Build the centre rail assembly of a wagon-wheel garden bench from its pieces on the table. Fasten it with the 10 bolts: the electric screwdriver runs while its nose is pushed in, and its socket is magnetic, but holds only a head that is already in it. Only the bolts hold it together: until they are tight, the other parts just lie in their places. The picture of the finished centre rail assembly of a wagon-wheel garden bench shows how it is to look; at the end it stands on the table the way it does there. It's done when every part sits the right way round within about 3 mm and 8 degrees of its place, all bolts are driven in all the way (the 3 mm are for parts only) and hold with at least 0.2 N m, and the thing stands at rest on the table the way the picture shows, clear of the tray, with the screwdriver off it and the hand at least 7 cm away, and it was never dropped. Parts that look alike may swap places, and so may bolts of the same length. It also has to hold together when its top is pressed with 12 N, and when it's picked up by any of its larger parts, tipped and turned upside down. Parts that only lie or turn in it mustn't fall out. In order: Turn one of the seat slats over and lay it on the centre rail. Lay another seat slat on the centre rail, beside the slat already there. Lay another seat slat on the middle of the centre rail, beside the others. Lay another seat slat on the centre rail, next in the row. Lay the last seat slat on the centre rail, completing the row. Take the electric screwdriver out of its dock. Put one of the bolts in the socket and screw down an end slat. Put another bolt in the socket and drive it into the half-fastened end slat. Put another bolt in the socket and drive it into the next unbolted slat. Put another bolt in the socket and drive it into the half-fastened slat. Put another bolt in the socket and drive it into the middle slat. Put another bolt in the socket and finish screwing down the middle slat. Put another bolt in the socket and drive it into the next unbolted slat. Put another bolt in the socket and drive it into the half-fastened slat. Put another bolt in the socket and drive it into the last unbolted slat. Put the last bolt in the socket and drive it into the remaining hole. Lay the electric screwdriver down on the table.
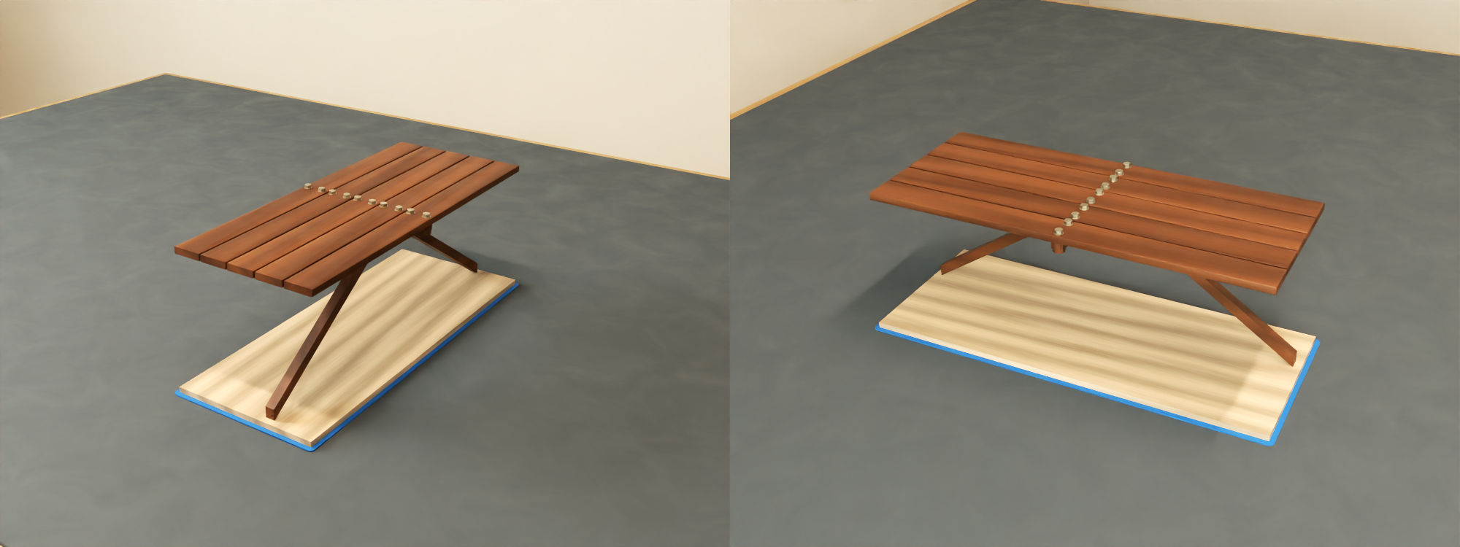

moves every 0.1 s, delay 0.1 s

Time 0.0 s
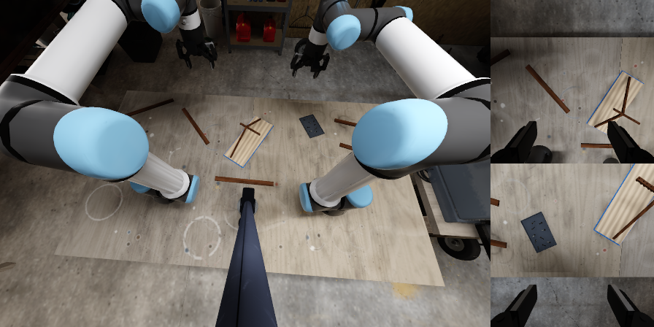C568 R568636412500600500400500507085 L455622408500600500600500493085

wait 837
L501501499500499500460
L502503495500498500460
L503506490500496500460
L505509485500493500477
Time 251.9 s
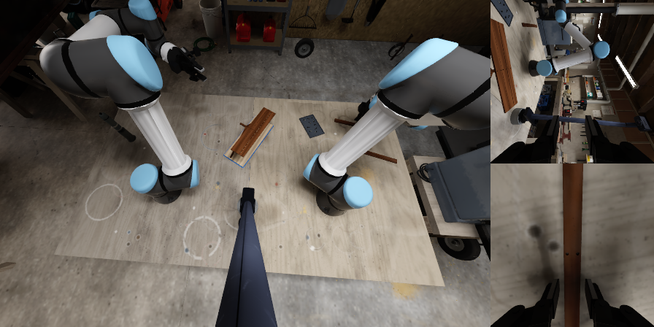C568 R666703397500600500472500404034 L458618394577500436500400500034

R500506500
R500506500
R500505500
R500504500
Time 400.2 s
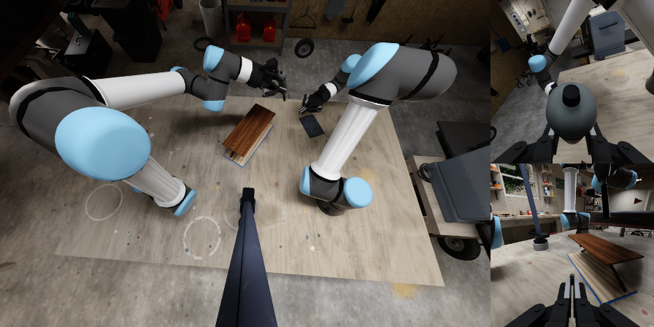C568 R574673393420516442441500581002 L544622383590544506491532406031

L537495494502509497500
L529497499502506498500
L522499504501503499500
L514499507500501499500
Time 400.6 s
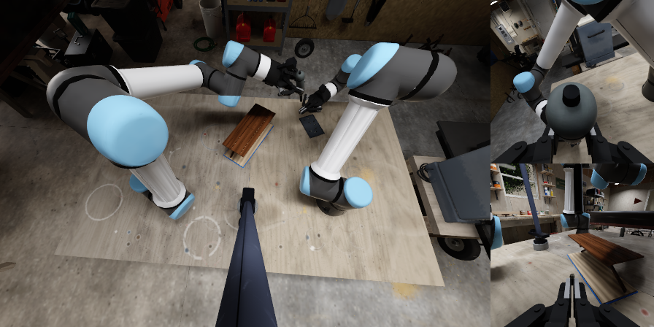C568 R574673393420516442441500581002 L557621381591542498482534408031

L509499507
L504500505
hold
hold
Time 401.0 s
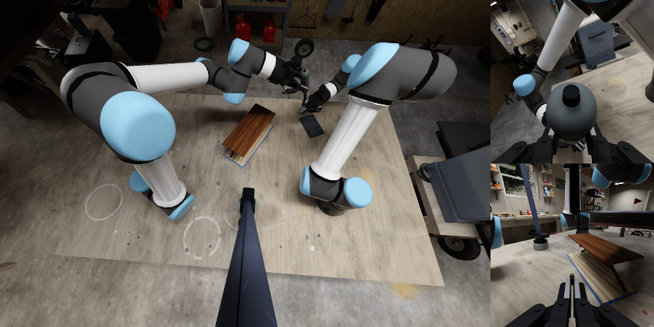C568 R574673393420516442441500581002 L560621383591542498482534408031

L500500500
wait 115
L501500501499499501500
L503501501497498503500
L505503502494497506500
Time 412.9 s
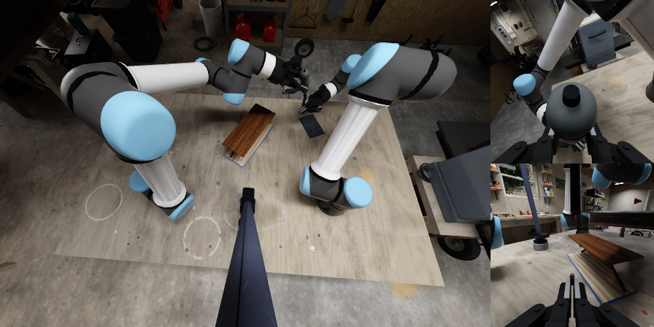C568 R574673393420516442441500581002 L560621383590543498483533407031

L506505504492497509500
L508506506490496512500
L509508506488494515500
L512510507487494515500
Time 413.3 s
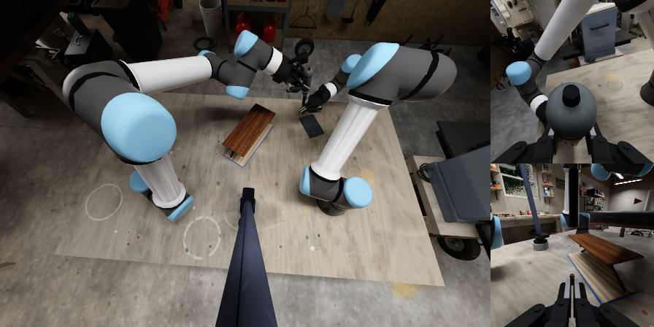C568 R574673393420516442441500581002 L563623385585553497483520403031

L514511509488494514500
L514512510493496509500
L512511509
L509509508500500500500
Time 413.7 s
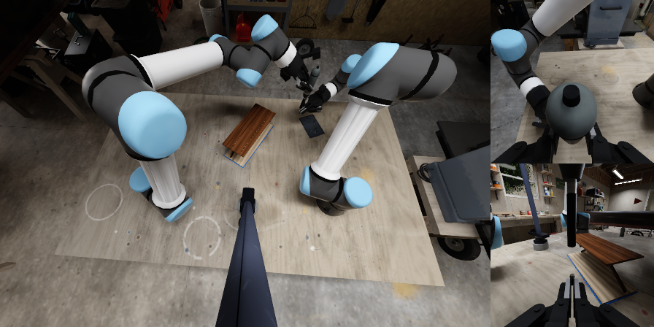C568 R574673393420516442441500581002 L569629389573568493489501401031

R500500500 L506507506
L503502503
hold
hold
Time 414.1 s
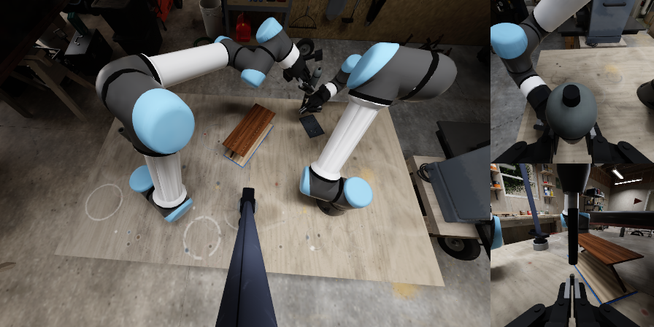C568 R574673393420516442441500581002 L572632391573568493489501401031

hold
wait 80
L500503499
L500508499
L499510499
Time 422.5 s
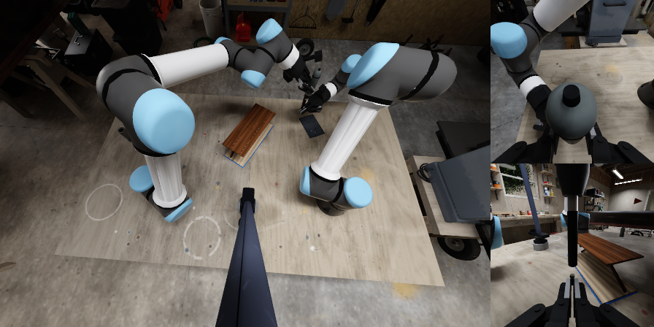C568 R574673394420516442441500581002 L572633391573568493489501401031

L499507500
L500504500
L500503500
L500502500
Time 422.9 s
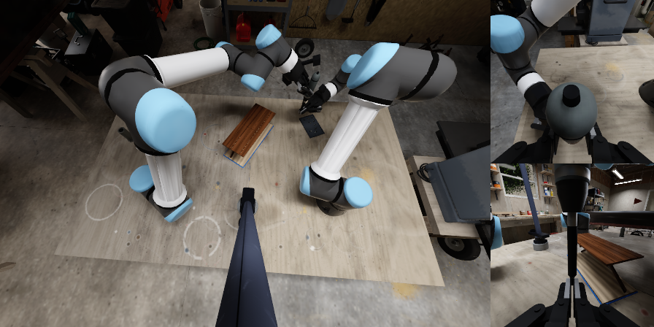C568 R574673393420516442441500581002 L572636391573568493489501401031

L500502500
R500500500500496500500
R499499500500493500500
R499499500500499500500
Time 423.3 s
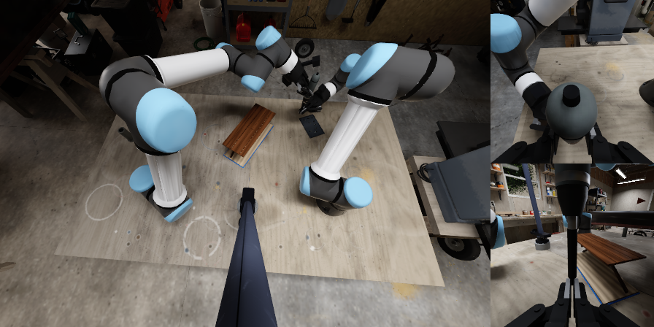C568 R574673393423516438437500578002 L572637391573568493489501401031

R501499500500509500500 L500500500
R501500500500507500500
R500499500500499500500
R500499500500496500500
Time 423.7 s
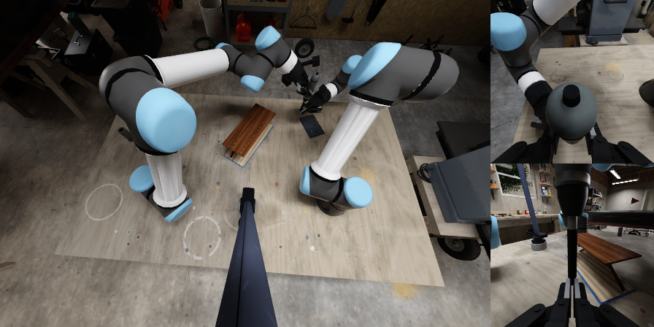C568 R574673393420517443442500581002 L572637391573568493489501401031

L500500500
hold
L499500500
L500500500
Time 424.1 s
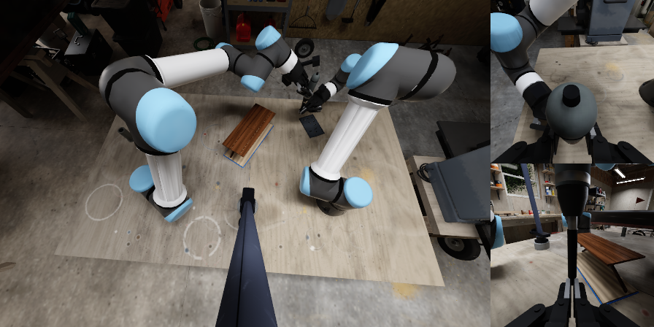C568 R574673394421517441440500580002 L571637391573568493489501401031

R500500500499500501500
hold
hold
hold
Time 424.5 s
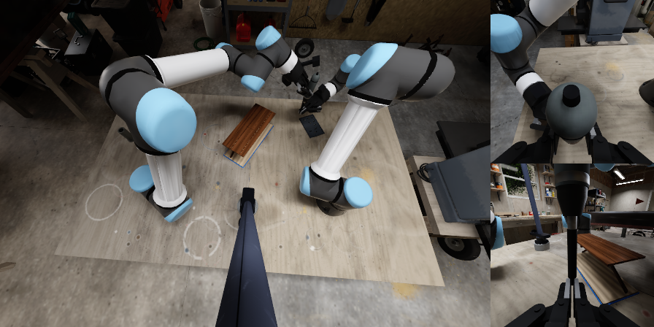C568 R574673393421516441440500580002 L571637391573568493489501401031

R500499500
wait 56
R500500500500500500504
hold
hold
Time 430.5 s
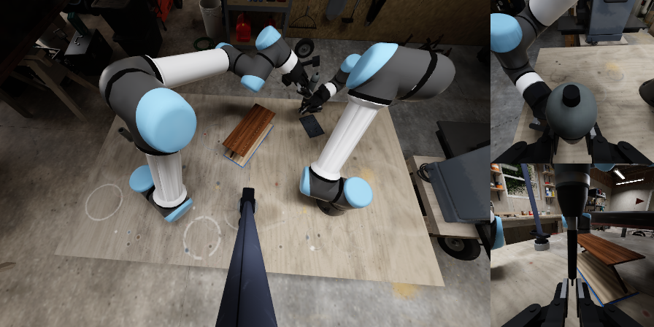C568 R574673393421516441440500580010 L571637391573568493489501401031

hold
R501500501 L500496500
R504499503 L500492500
R509499506 L496490497500501500500
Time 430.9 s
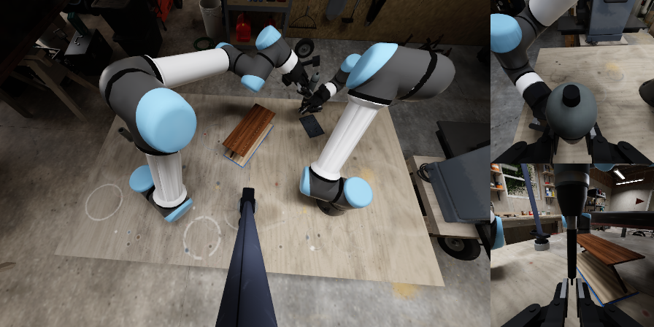C568 R575673394421516441440500580010 L572636391573568493489501401031

R513498510 L488493493500503500500
R511496512501498499500 L479496489500505500500
R502493514503495497500 L472499485499508500500
R488490513506492494500 L466499482499510500500
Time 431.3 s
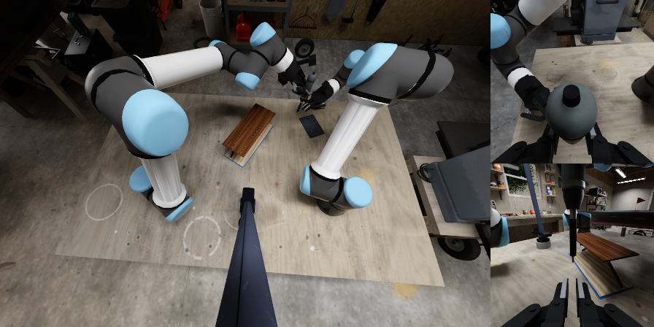C568 R579671399423519439438499578010 L563634386572568487482501402031

R473488511508489492500 L459499479500511501500
R463487508510487491500 L454497475500513501500
R461489506510487490500 L454498476499513501500
R462490505510488491500 L453499477499513501500
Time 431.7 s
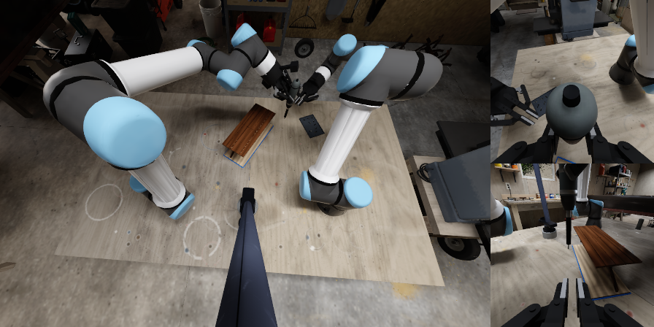C568 R565666403439537430424499565010 L545633377569568476465502406031

R465493502509490492500 L453500478499514501500
R470498498507493494500 L455501478499513501500
R481506493 L460501480499512502500
R489509490501499499500 L468503484500510501500
